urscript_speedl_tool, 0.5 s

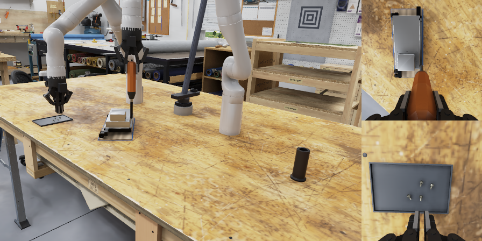R -526 379 1271, 0 100 0, 65 0 76, 6. L -184 164 1155, -1 100 0, 99 1 11, 32. Camera 1203, 1 31 95, 100 -5 0

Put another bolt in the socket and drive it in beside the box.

speedl(in_tool([0.001, -0.002, 0.040, 0.01, 0.01, 0.03]), a=5) # right
rq_move(233) # right
speedl(in_tool([-0.001, 0.001, 0.035, 0.00, 0.00, 0.00]), a=5) # left
rq_move(254) # left
